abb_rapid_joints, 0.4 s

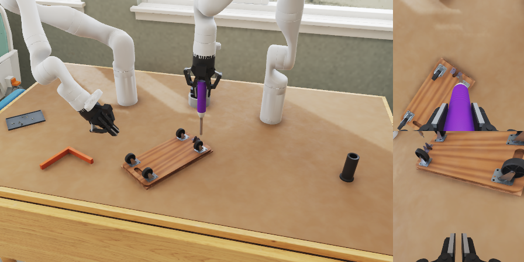R joints -49 57 -59 113 19 45 62, 397 -250 79, -19 54 -82, 94 -14 -31, 8. L joints 2 17 -53 108 15 60 119, 312 74 240, 2 -4 -100, 0 100 -4, 36. Camera 1430 303 868, -80 -18 -57, -22 98 0
T_ROB_R: MoveAbsJ [-49.2,57.0,-58.9,113.2,18.9,45.2,61.9], vmax, fine, tool0;
T_ROB_R: g_MoveTo 8.0;
T_ROB_L: MoveAbsJ [2.0,16.5,-53.0,108.0,14.6,60.3,119.2], vmax, fine, tool0;
T_ROB_L: g_MoveTo 35.7;

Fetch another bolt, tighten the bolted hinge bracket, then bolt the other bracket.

T_ROB_R: MoveAbsJ [-56.3,48.3,-52.1,115.5,18.0,47.1,55.5], vmax, fine, tool0;
T_ROB_R: g_MoveTo 9.0;
T_ROB_L: MoveAbsJ [3.1,18.0,-52.0,110.5,16.4,56.6,117.6], vmax, fine, tool0;
T_ROB_L: g_MoveTo 26.8;
